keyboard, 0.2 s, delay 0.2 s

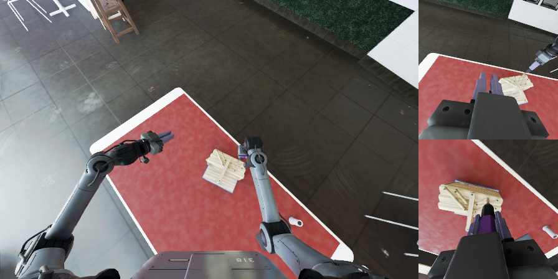R 205 821 215, 0 100 -1, 100 0 -5, 32. L -190 621 264, 60 53 60, 71 0 -71, 13. Base. Head 0 69. Camera 1125, 0 93 36, 100 0 0

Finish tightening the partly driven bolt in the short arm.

R> f1 x10
